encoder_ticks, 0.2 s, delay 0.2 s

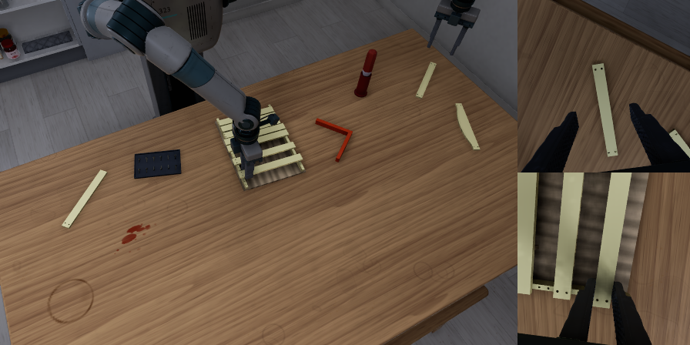R joints 122 -2 -144 95 -46 42 157, 591 -4 47, 0 0 -100, 99 -12 0, 23. L joints 118 77 -119 51 -84 92 96, 470 841 131, 0 0 -100, 83 56 0, 72. Torso joints 581. Base. Camera 1269 -336 1133, -50 27 -82, 46 89 2
3441,2024,408,3133,1524,2524,3834,23,3385,2927,694,2626,1089,3091,3142,72,581,0,0,2048

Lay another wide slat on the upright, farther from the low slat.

3438,2022,407,3132,1523,2522,3835,22,3385,2927,694,2625,1089,3091,3142,72,581,0,0,2048
